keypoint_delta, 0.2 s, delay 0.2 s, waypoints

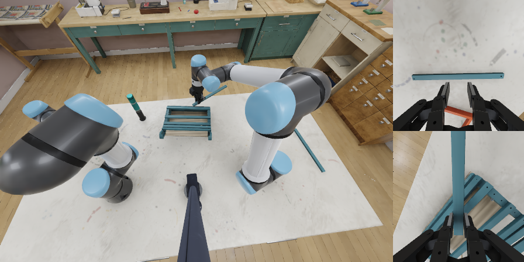R 8 697 639, -1 100 0, 60 1 -80, 18. L -661 722 360, -1 100 0, -85 0 -53, 34. Camera 847, 0 87 50, 100 0 0

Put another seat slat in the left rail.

R407492479516500488481500511 L500500500496500498504500503
